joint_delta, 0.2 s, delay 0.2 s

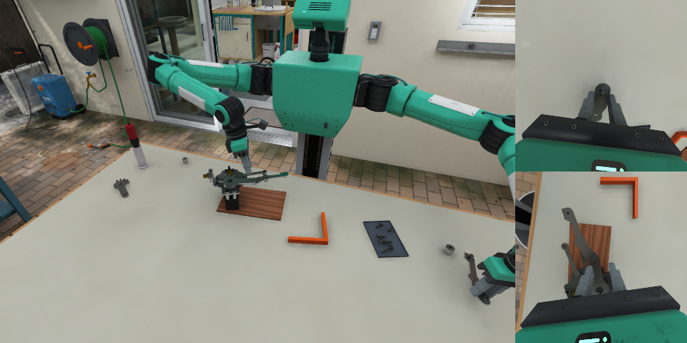R joints 111 44 -106 118 -73 68 135, 498 -122 955, 1 25 -97, 91 39 11, 29. L joints 86 66 -97 66 -77 79 16, 624 584 817, 1 -19 -98, 30 -94 18, 26. Torso joints 543. Base. Camera 1177 195 1510, -73 -31 -61, -37 93 -3

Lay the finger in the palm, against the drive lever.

R462547555496554429419500 L504517530602607503669491 T497 B500500500
